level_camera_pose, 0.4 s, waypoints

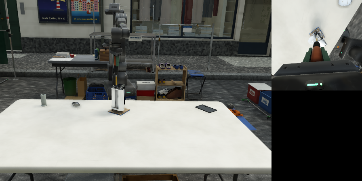R -136 379 1789, 1 100 0, -48 0 88, 29. Base. Camera 1518, 1 31 95, 100 -2 0
R466595697501600500452500588029 B500500500

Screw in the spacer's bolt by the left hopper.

R466596697501600501452500588000
